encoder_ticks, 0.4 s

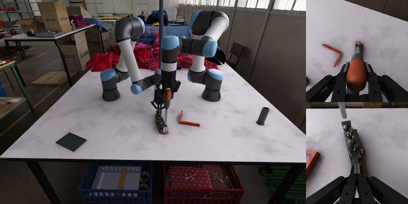R joints 55 26 134 188 125 -133, 348 -10 51, 69 0 -73, -1 -100 0, 0. L joints 29 11 91 102 90 44, 493 31 257, 0 -1 -100, 26 -97 1, 36. Camera 1267 -17 686, -85 -3 -52, -3 100 -1
2677,2340,3574,4186,3466,532,0,2372,2176,3082,3211,3068,2544,36

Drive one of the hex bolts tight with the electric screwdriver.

2674,2348,3574,4189,3460,531,0,2388,2181,3093,3216,3088,2560,26
